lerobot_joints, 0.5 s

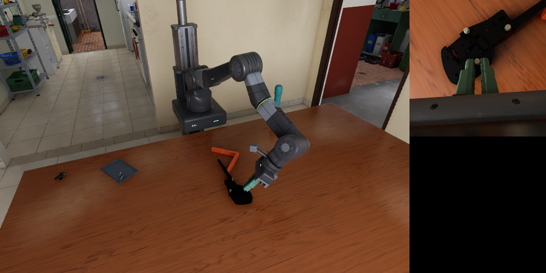R joints -11 75 40 -27 87 139, 725 -34 45, -25 -51 -82, -86 51 -5, 8. Torso joints 420. Base. Camera 1305 -375 703, -80 25 -55, 33 94 -4
{"j1.pos": -10.9, "j2.pos": 74.7, "j3.pos": 40.3, "j4.pos": -26.9, "j5.pos": 87.2, "j6.pos": 139.1, "grip.pos": 7, "t1.pos": 419.6, "forward.pos": 0.0, "left.pos": 0.0, "turn_left.pos": 0.0}

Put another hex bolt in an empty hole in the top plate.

{"j1.pos": -11.0, "j2.pos": 74.9, "j3.pos": 40.7, "j4.pos": -27.0, "j5.pos": 86.6, "j6.pos": 139.4, "grip.pos": 0, "t1.pos": 419.6, "forward.pos": 0.0, "left.pos": -0.1, "turn_left.pos": 0.0}
